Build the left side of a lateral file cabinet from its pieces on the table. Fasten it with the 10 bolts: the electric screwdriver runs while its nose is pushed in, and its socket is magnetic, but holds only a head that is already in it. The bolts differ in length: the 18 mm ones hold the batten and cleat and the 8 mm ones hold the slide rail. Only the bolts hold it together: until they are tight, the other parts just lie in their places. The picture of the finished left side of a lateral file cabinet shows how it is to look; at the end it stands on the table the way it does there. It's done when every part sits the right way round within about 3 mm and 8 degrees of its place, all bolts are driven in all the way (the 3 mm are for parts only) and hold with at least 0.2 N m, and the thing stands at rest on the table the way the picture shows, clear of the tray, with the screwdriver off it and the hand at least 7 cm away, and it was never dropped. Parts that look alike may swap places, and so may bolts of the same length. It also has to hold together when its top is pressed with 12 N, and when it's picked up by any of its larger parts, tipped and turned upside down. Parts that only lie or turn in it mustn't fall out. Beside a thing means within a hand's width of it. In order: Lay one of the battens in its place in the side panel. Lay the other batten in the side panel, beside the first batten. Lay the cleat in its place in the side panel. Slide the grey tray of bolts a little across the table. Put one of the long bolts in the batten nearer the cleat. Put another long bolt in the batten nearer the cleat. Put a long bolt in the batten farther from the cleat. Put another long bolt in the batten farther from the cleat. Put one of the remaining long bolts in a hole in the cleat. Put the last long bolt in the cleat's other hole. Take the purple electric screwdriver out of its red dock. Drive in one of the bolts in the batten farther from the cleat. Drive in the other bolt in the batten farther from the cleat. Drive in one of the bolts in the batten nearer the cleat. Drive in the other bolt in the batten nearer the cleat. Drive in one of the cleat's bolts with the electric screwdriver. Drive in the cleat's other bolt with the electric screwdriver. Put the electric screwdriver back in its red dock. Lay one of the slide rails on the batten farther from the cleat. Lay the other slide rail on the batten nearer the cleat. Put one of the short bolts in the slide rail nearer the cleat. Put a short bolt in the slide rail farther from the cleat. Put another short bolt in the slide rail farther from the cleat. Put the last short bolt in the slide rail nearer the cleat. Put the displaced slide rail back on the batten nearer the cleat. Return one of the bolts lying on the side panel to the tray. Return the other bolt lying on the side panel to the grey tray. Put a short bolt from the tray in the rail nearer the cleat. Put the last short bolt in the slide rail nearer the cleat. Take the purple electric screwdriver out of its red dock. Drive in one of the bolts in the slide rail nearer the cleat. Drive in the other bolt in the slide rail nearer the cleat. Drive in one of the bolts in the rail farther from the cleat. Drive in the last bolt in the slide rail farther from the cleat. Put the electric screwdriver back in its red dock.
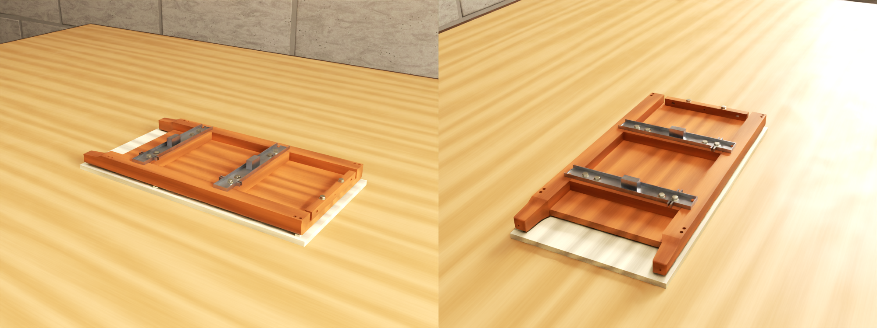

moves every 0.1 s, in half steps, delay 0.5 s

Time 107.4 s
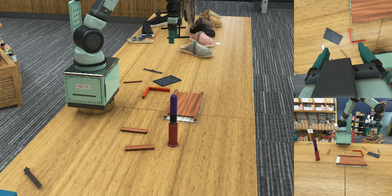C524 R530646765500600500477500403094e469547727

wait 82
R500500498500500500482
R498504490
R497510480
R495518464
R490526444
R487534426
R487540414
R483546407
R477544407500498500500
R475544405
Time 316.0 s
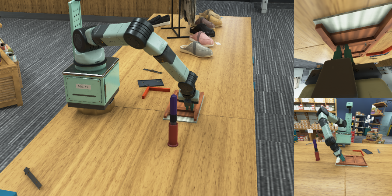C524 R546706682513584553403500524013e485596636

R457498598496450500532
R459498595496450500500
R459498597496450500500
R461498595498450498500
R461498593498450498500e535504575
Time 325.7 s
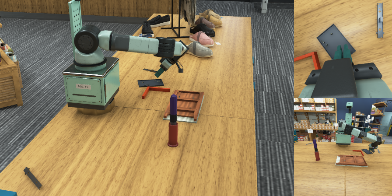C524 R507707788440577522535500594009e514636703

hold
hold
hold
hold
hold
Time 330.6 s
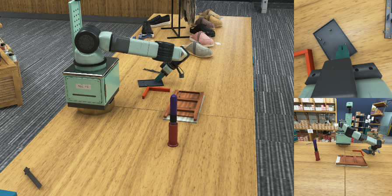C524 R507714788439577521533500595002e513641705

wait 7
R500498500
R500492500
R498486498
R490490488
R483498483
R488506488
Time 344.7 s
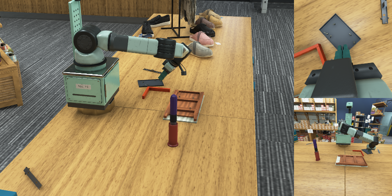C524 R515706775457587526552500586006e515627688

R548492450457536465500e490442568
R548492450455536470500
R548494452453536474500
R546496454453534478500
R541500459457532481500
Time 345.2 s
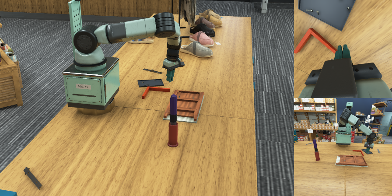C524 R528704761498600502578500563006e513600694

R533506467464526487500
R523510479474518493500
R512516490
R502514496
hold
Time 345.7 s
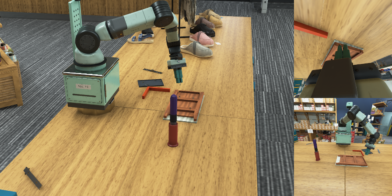C524 R541703749516590459594499534006e511597714

R498502502
R500502502
R500502500
hold
hold
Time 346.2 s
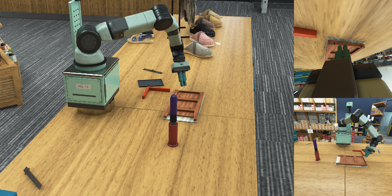C524 R544706746515584448596500527006e511603720

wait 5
R502500496
R502502494
R502502492
R502502492
R504502492
R502504492e504506492
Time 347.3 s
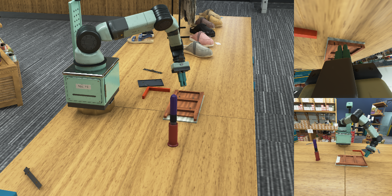C524 R544706746515584448596500527006e511603720

R502504492
R502502494
R502502496
hold
R500502500
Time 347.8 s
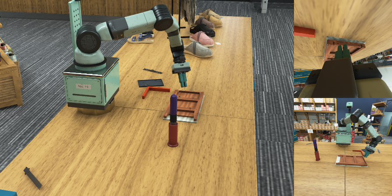C524 R545706744515584448596500527006e512603718

R500502500
R500504500
hold
R500502502
R500504500
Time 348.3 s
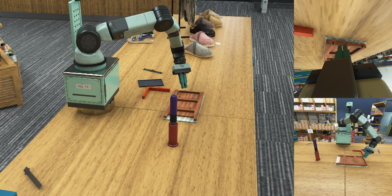C524 R545707742515584448596500527006e512603717

R500504500
R500504500
hold
R500502500
R500504500
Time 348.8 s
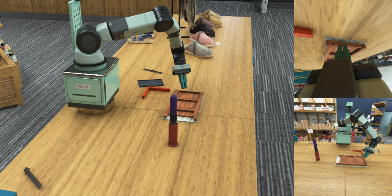C524 R545708742515584448596500527006e512604718

hold
R500502500
R500502500
hold
hold
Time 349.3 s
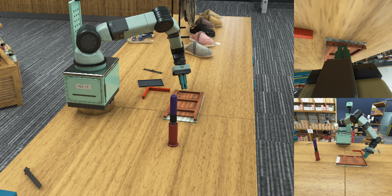C524 R545709742515584448596500527006e512605718

hold
hold
R500500500498500500507
hold
hold
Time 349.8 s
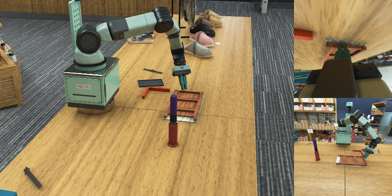C524 R545709742515584448596500527006e512605718

hold
hold
hold
hold
hold
hold
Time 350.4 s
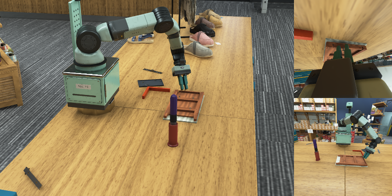C524 R545709742515584447596500527013e512605718

hold
hold
hold
hold
hold
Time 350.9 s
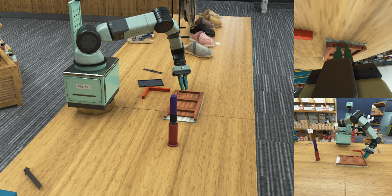C524 R545709742515584447596500527013e512605718

hold
hold
hold
hold
hold
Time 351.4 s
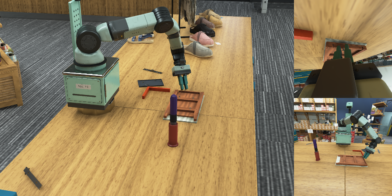C524 R545709742515584447596500527013e512605718

hold
hold
hold
hold
hold
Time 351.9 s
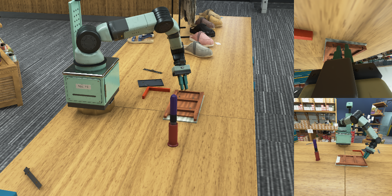C524 R545709742515584447596500527013e512605718

hold
hold
hold
hold
hold
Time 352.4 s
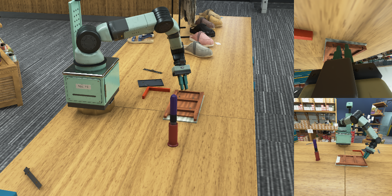C524 R545709742515584447596500527013e512605718

hold
hold
hold
hold
hold
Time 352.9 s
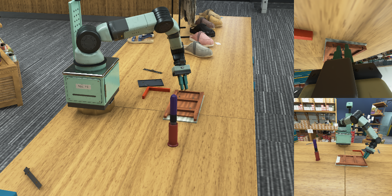C524 R545709742515584447596500527013e512605718

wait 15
R500492500
R498484500502500500500
R488482506516504503500
R477488517532508507500
R467494525546512510500e505476418
R459500531558516512497
R455502538564518512507
R453502542566518510500
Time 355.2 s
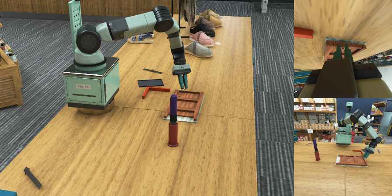C524 R544707743514585449596500527013e512602716

R451500542566520506500e490514388
R445498544568522504500
R447496542560522502500
R451496538550522498500e488514446
R447498534544520498500e490554434
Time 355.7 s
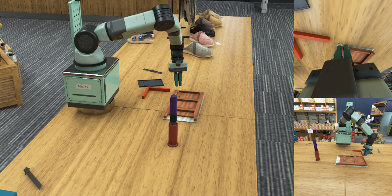C524 R534706751501600495599499513010e512598690

R437500536538522499500e483626405
R435498540532526497500
R435494542524532495500e468668445
R425496545510536498500
R423500543498536500500
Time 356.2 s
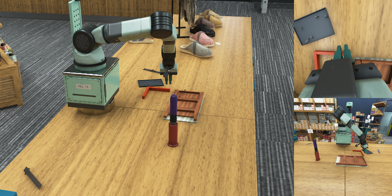C524 R521706761505589546600498493010e509605669

R431508532488532504500e523560583
R447512524484524507500e535506593
R470516513490512504500e526486563
R490516504496504502500
R498510500
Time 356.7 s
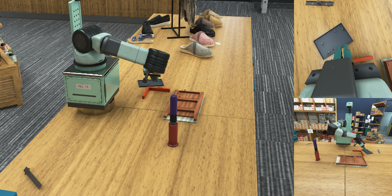C524 R501705772522578559594501465010e504645661

R500506500
hold
hold
hold
hold
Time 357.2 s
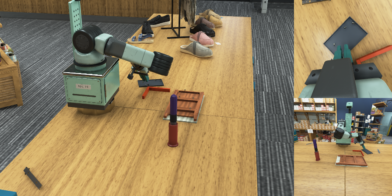C524 R492708776527583549587500451010e509646674

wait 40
R500502500
R500508500
R500512498
R500512498
R500512500
R502510500
R502508500
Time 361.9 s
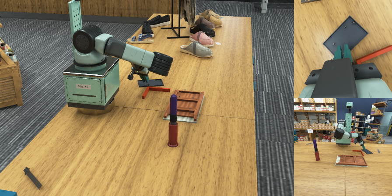C524 R492709776527583549587500451010e509647674

R500506500
R500506500
R500506500
R500506500
R500504500
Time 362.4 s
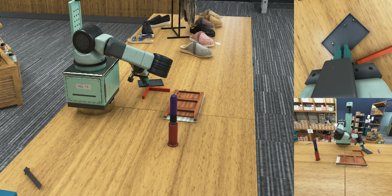C524 R492712776527583549587500451010e508648674

R500504500
R500504500
R500500500
hold
hold
